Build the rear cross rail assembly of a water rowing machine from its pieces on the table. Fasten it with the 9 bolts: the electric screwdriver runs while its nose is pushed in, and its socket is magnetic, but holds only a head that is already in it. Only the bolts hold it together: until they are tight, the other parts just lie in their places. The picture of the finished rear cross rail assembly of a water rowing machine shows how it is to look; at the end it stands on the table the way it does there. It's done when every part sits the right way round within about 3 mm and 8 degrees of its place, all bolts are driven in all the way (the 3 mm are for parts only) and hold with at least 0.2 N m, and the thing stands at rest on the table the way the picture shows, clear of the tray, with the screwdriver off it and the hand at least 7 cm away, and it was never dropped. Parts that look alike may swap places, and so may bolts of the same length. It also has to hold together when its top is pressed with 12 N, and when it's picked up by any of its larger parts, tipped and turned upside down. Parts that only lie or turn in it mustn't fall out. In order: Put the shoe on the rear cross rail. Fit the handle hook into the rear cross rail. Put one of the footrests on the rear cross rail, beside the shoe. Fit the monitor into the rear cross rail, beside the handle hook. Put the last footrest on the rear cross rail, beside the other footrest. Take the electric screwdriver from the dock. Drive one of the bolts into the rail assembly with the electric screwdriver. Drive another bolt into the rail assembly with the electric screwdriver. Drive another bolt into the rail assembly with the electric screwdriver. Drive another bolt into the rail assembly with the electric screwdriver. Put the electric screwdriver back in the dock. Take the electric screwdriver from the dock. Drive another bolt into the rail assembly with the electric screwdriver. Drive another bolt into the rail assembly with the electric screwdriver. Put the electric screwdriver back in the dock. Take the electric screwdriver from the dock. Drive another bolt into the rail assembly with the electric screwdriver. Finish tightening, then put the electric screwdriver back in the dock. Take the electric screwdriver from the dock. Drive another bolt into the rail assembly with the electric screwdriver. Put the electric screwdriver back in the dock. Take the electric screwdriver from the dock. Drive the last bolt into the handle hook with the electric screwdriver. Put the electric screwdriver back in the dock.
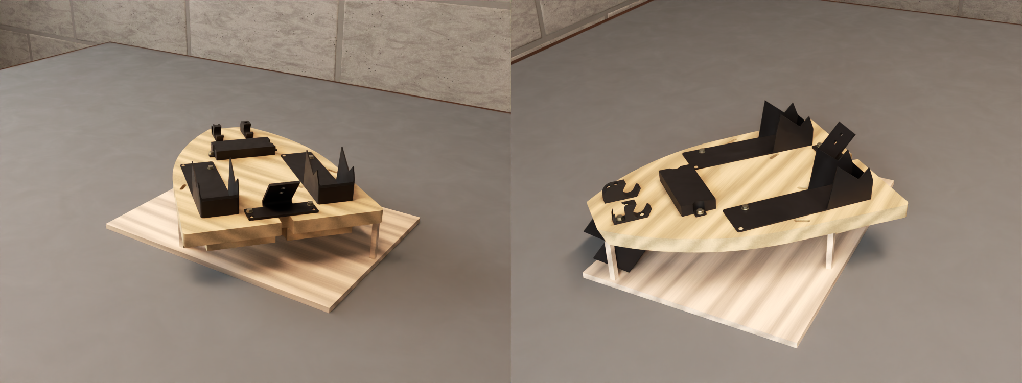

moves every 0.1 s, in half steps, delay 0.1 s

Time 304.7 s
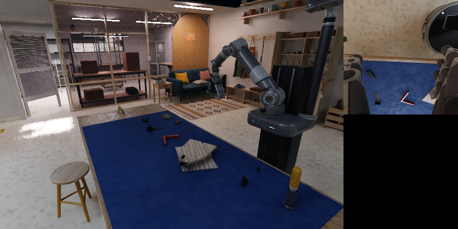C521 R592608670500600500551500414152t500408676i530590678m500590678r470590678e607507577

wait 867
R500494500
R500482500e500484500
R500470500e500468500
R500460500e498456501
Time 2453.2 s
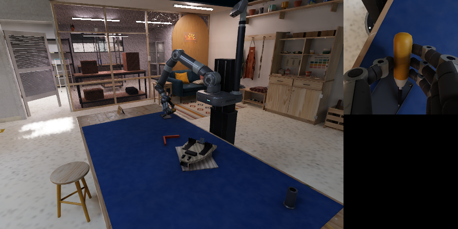C521 R491657701540583462434498425028t500476674i530527679m500527678r470528678e511521691

R484498490498524501500
R493498501
R495500507
R496500511
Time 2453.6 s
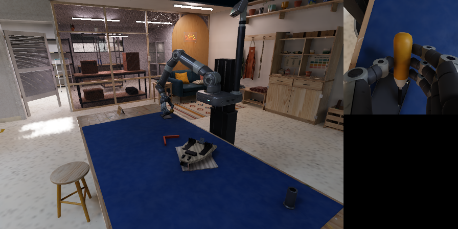C521 R488657700535583457424497435028t500476674i530527679m500527678r470528678e512521693

R494498515
R491498518
R491498518
R494498518
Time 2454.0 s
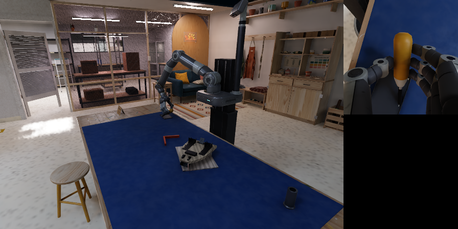C521 R486657703534583457425497434028t500476674i530527679m500527678r470528678e512523694

R492498519
R491498520
R491498520
R492498519
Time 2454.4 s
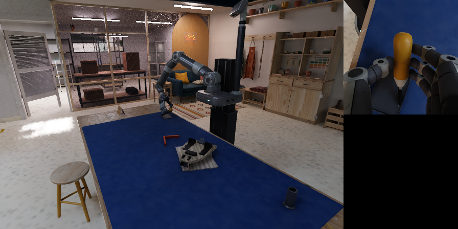C521 R484657707535583457425497434028t500476674i530527679m500527678r470528678e511526695

R492498519
R492500519
R494500515
R495498512
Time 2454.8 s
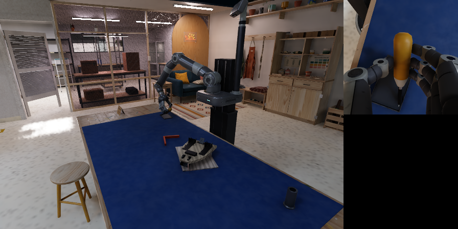C521 R482657712535583457425497434028t500476674i530527679m500527678r470528678e511528697

R495498509
R496500508
R503498513500492500500
R511498520500480500500
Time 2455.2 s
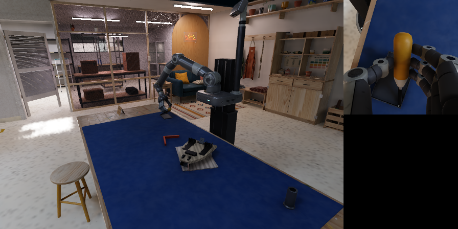C521 R482657713535583457425497434028t500476674i530527679m500527678r470528678e511530697

R516500526501472502500r500485495
R520500530503468500500
R515498524502474499500
R506496511
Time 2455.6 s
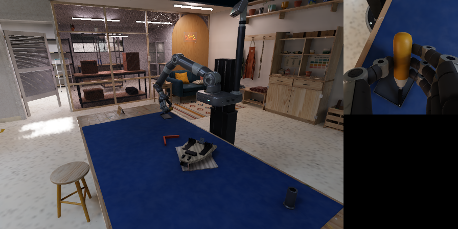C521 R486657719543583465441497420028t500476674i530527678m500527678r470528678e510530697

R504492499
R508488494
R511488491
R515488490
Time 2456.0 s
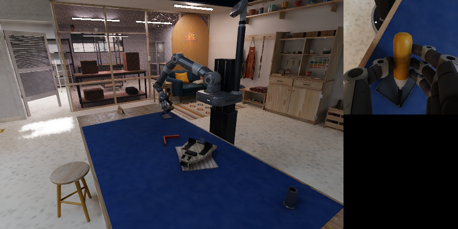C521 R487656719544583466443497418028t500476674i530527679m500527678r470528678e511528696

R512490493
hold
hold
hold
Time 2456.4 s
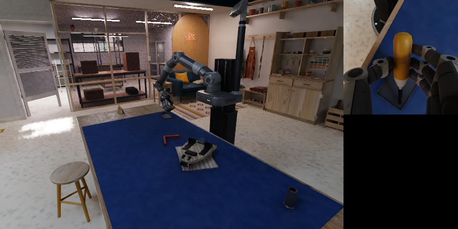C521 R489655718544583466442498418028t500476674i530527679m500527678r470528678e512526696

hold
hold
hold
hold
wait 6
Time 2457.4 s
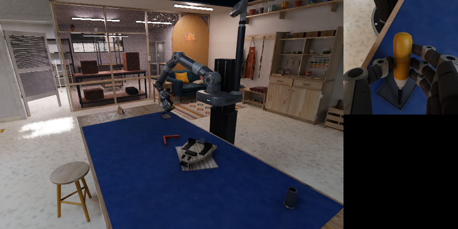C521 R489655718544583466442498418028t500476674i530527679m500527678r470528678e511526696

hold
hold
hold
hold
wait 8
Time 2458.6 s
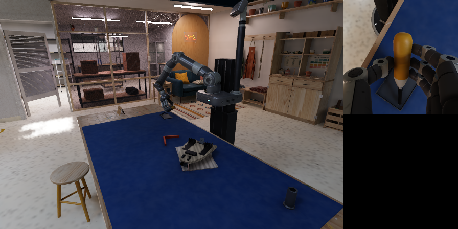C521 R489655718544583466442498418028t500476674i530527679m500527678r470528678e511526696

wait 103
Rt500523490
hold
hold
hold
hold
hold
hold
hold
hold
hold
hold
hold
hold
hold
hold
hold
hold
hold
hold
hold
hold
hold
hold
hold
hold
hold
hold
hold
Ri500485495
hold
hold
hold
hold
hold
hold
hold
hold
hold
hold
hold
hold
hold
hold
hold
hold
hold
hold
hold
hold
hold
hold
hold
hold
hold
hold
hold
hold
hold
hold
hold
hold
hold
hold
hold
hold
hold
hold
hold
hold
hold
hold
hold
hold
hold
hold
hold
hold
hold
hold
hold
hold
hold
hold
hold
hold
hold
hold
hold
hold
hold
hold
hold
hold
hold
hold
hold
hold
hold
hold
hold
hold
hold
hold
Rr500486496
hold
hold
hold
hold
hold
hold
hold
hold
hold
hold
hold
hold
hold
hold
hold
hold
hold
hold
hold
hold
hold
hold
hold
hold
hold
hold
hold
hold
hold
hold
Rt500523491
hold
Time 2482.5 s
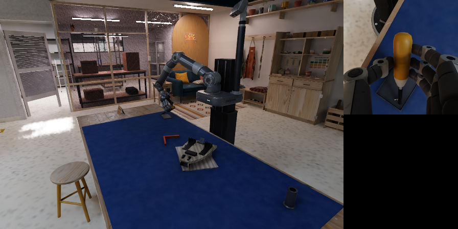C521 R489655718544583466442498418028t500476674i530527678m500527678r470528678e511526696

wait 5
Ri500486495
hold
Rt500524490
hold
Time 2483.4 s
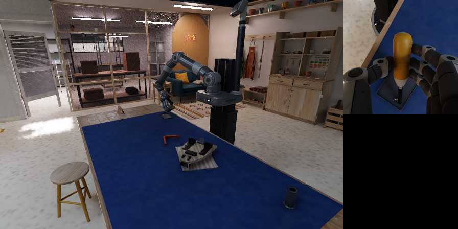C521 R489655718544583466442498418029t500475674i530527678m500527678r470527678e511526696

hold
hold
hold
hold
hold
hold
hold
hold
hold
hold
hold
hold
hold
hold
Ri500486496
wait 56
Ri500487496
hold
hold
hold
hold
hold
hold
hold
hold
hold
hold
hold
hold
hold
hold
Rt500524489
hold
hold
hold
hold
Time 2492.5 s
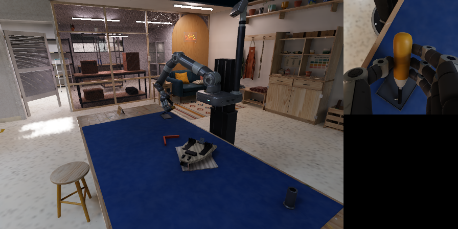C521 R489655718544583466442498418028t500476674i530527678m500527678r470528678e511526696

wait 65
Rr500485495
hold
hold
hold
hold
hold
hold
hold
hold
hold
hold
hold
hold
hold
hold
hold
hold
hold
hold
hold
hold
hold
hold
hold
Ri500487497
hold
hold
Rt500524490
Ri500486496
hold
hold
hold
hold
hold
hold
hold
hold
hold
hold
hold
hold
hold
hold
hold
R499492498
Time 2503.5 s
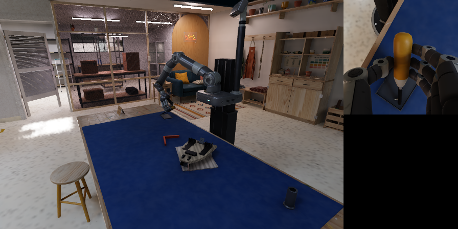C521 R489655718544583466442498418028t500476674i530527679m500527678r470528678e511526696

R497488497500504500500
R495482491500510500500
R493478488498516501500
R488478482500524503500
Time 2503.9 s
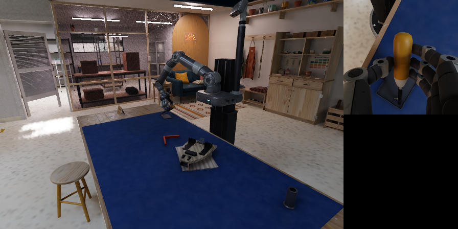C521 R488652716542583464438497421028t500476674i530527679m500527678r470528678e512524695

R483482480498532501500
R481484477498534501500
R478486477498534501500
R475488476498536501500
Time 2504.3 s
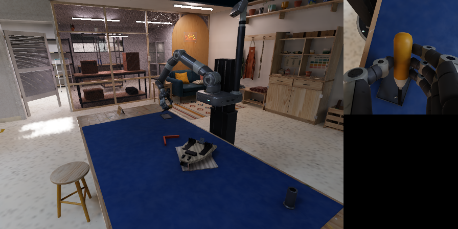C521 R484648710530583453419496441028t500476674i530527679m500527678r470528678e515520696

R474490478498536501500
R475492482500536503500
R475492482500536503500
R474494485500534503500
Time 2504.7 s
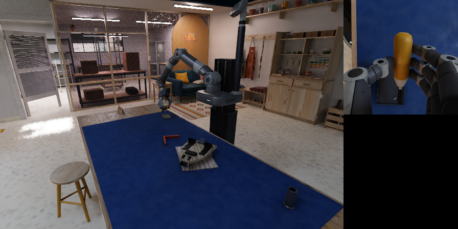C521 R478647706517583447407495462028t500476674i530527679m500527678r470528678e517518696

R473498486500536503500
R471500487500536503500
R473500489500536503500
R471500490500536503500
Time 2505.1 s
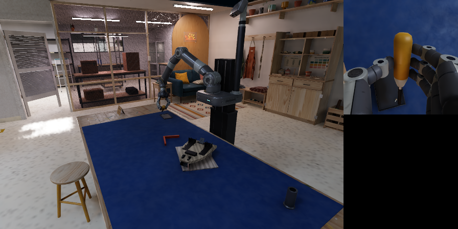C521 R471647703499583445400494493028t500476674i530527679m500527678r470528678e519515695

R471500493500534503500
R469504497500534503500
R470508499500536503500
R473510502501534502500
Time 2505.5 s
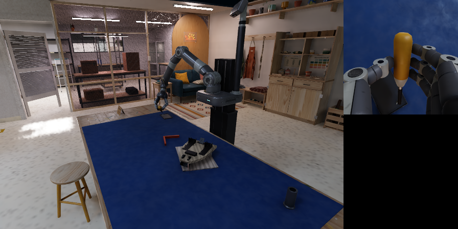C521 R463649702483583447402493520028t500476674i530527679m500527678r470528678e520514695

R474510503501532502500
R477512503500526503500
R487516503500518503500
R494516502501510502500
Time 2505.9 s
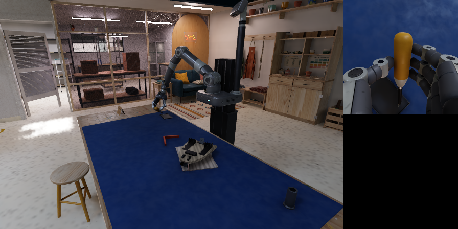C521 R458652702472582451408492539028t500476674i530527679m500527678r470528678e519515695

R497512500
R500508500
R500504500
hold
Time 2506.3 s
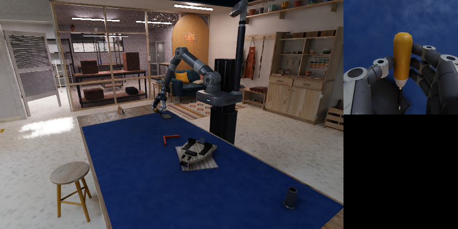C521 R458655703471583452409492540028t500476674i530527679m500527678r470528678e519516696

hold
hold
R503498500
hold
hold
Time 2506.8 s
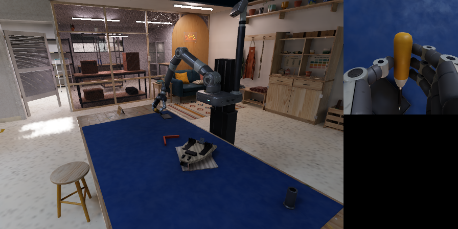C521 R458655702471583452409491540028t500476674i530527679m500527678r470528678e519516696

hold
hold
hold
hold
Rr500486495
hold
hold
hold
hold
hold
Ri500485495
hold
hold
hold
hold
Rr500486496
hold
hold
hold
hold
hold
hold
hold
hold
hold
hold
hold
hold
hold
hold
hold
hold
hold
hold
hold
hold
hold
hold
hold
hold
hold
hold
hold
hold
Rt500523490
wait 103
R501502504
R503506510
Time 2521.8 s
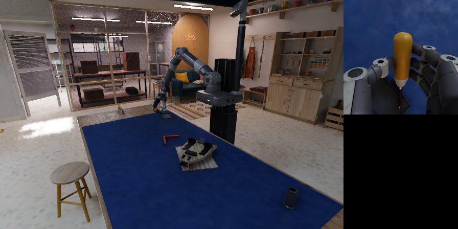C521 R458655703471583452409491540028t500476674i530527679m500527678r470528678e519516696

R505508512
R505508512
R505506509
R504502507
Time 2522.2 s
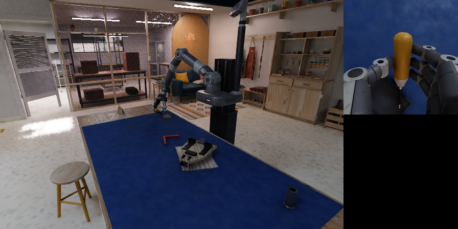C521 R459657705471583452409492540028t500476674i530527679m500527678r470528678e519519698

R502500509501500502500
R505498509
R506498511
R505498512
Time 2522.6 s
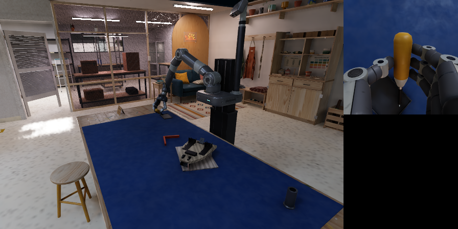C521 R460657707471583452409491540028t500476674i530527679m500527678r470528678e520519699

R505498512
R503498510t500523491
R503498510
R502498509
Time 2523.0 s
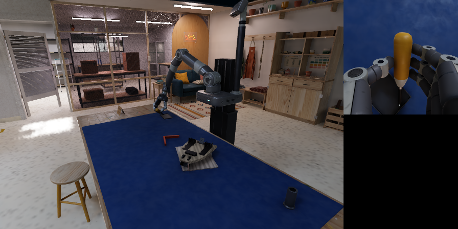C521 R460657710471583452409491540029t500476674i530527678m500527678r470528678e520520700

R496498508500508500500
R489498509500518500500
R482498512500526500500
R474498516500532500500
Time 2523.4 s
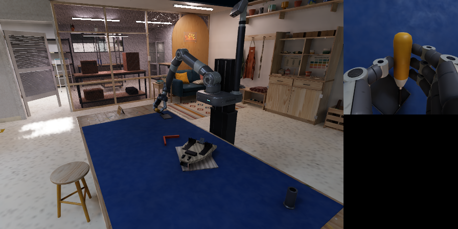C521 R459657712466583455413491548029t500475674i530527678m500527678r470527678e520519700

R473498520500536500500
R475496520500536500500
R478498521501534502500
R481498518501530502500
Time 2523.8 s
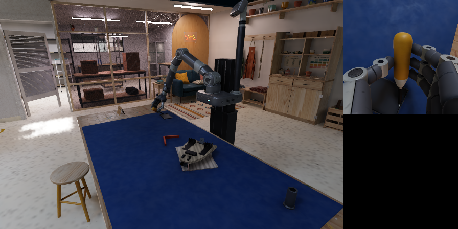C521 R452657717455583466431491572029t500475674i530527678m500527678r470527678e520518699

R492498512500520500500
R502498506
R509498505
R512496505
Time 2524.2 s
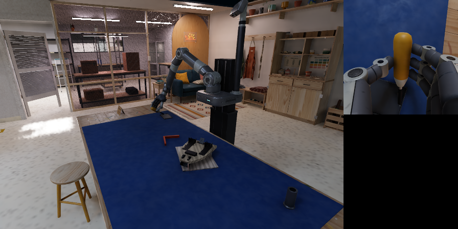C521 R451657719452583471438491578029t500475674i530527678m500527678r470527678e521517699

R514496507
R516498507t500524490
R519498508
R519498508
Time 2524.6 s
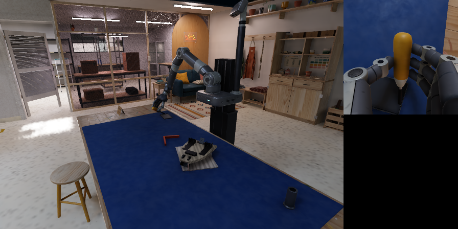C521 R455657721452583471438491578029t500475674i530527678m500527678r470527678e523516700

R516498507
R514498504
R511498504
R510498502
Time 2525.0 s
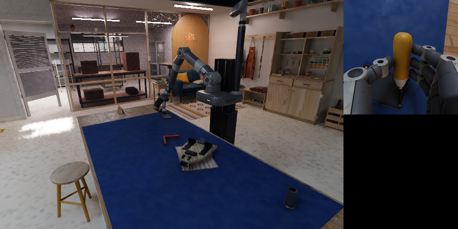C521 R458657722452583471437491578029t500475674i530527678m500527678r470527678e524516701

R513498497500490500500
R520498489500480500500
R524498482500472500500
R529498479500466500500
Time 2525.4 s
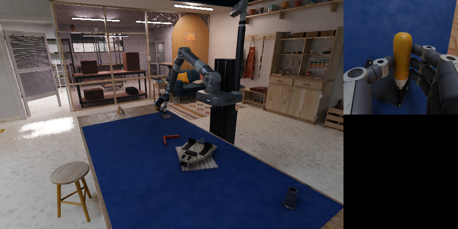C521 R462657720456583464428491568029t500475674i530527678m500527678r470527678e525516702

R519496485500476500500
R505494493
R498492494
R497490490
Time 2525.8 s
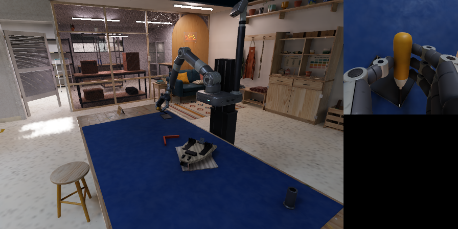C521 R464656717460583460421491560029t500475674i530527678m500527678r470527678e525516702

R494488487
R493486485
R494490489
hold
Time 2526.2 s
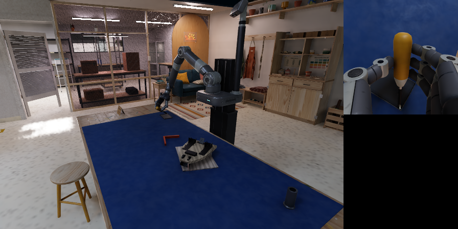C521 R463654714460583460421491560029t500475674i530527678m500527678r470527678e525514700

hold
hold
hold
hold
hold
hold
hold
hold
hold
hold
hold
hold
hold
hold
hold
hold
hold
hold
hold
hold
hold
Rr500487496
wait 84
Rt500524489
hold
hold
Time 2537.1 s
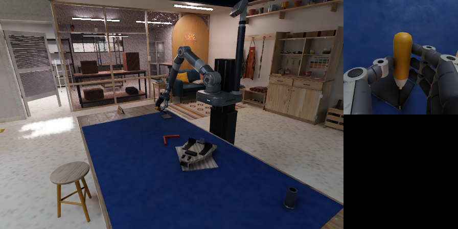C521 R463654714460583460421491560029t500475674i530527678m500527678r470527678e525514700

hold
hold
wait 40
R502498499503500503500
R508498494510502515500
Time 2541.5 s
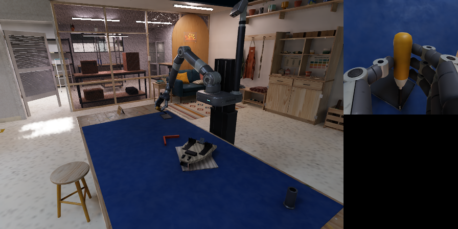C521 R463654714460582460421491560028t500476674i530527678m500527678r470528678e525514700

R516500492515506524500
R518504500510506515500
R512510508504502505500
R505512509
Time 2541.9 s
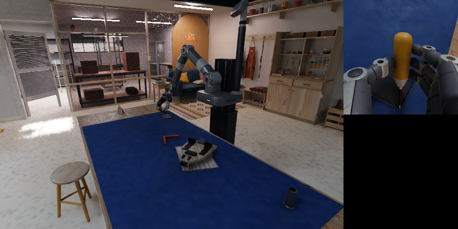C521 R465655714449580468424477561028t500476674i530527678m500527678r470528678e533512704

R506508511
R508504509
R504502507
R501500504
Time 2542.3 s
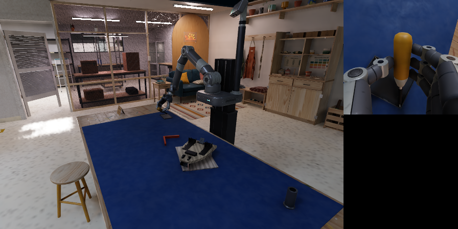C521 R466657716449580468424477561028t500476674i530527678m500527678r470528678e533514706

R503498503
hold
R501498502497498497500
R498498504493490488500
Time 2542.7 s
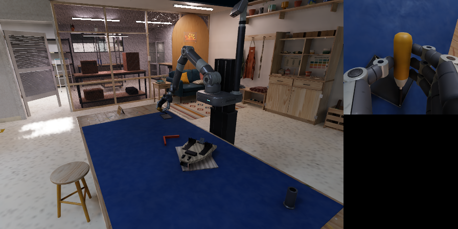C521 R466657717450580467424478561028t500476674i530527678m500527678r470528678e532514706

R495498504488484479500t500524490
R495500504486480473500
R495500504486480473500
R495498504486480473500
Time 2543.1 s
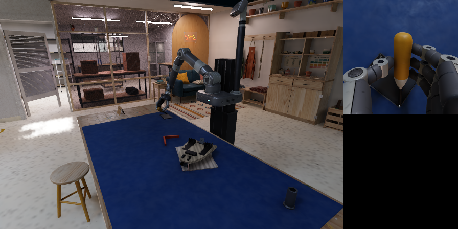C521 R466657717470583453414498551028t500476674i530527678m500527678r470528678e522520702

R495498504486480473500
R495500504486480473500
R495502504486480473500
R495500504486480473500
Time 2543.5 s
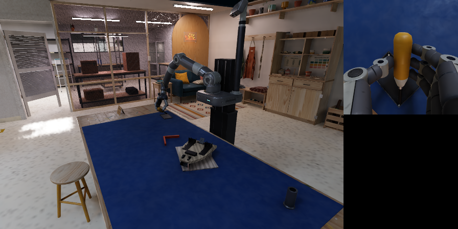C521 R466657718493581442409519538028t500476674i530527678m500527678r470528678e515529702

R497500505486480473500
R497500505484480474500
R497498503485482476500
R497496503493490485500
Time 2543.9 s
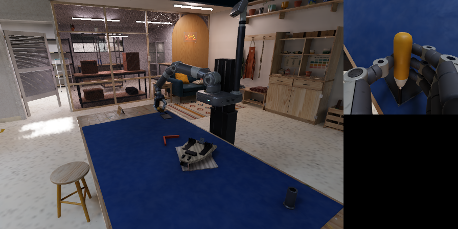C521 R465657718518573434411541521028t500476674i530527678m500527678r470528678e508547703

R497496500
R500494497
R499494496
R495492491
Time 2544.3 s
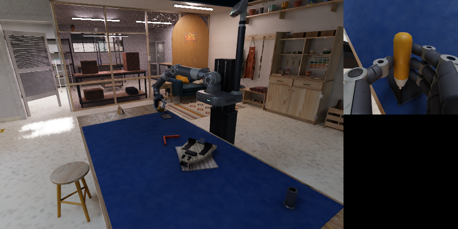C521 R465656718522571433412545518028t500476674i530527678m500527678r470528678e507554703

R494492487
R492492484
R490492485
R494494489
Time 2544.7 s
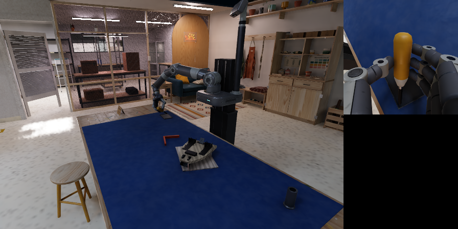C521 R463655715522571433412545518028t500476674i530527678m500527678r470528678e506552701

hold
hold
hold
hold
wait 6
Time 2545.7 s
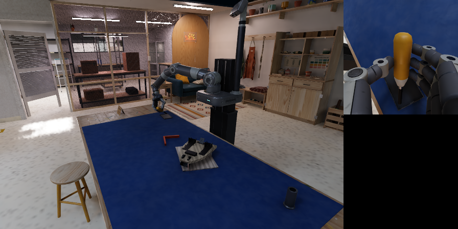C521 R463654714522571433412545518028t500476674i530527678m500527678r470528678e505551701

hold
hold
hold
hold
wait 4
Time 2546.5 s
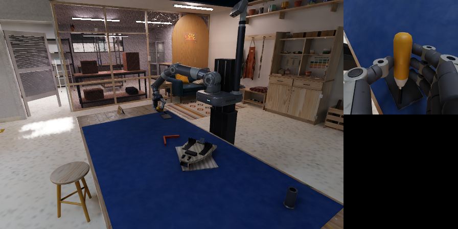C521 R463654714522571433412545518028t500476674i530527678m500527678r470528678e505551701

hold
hold
hold
hold
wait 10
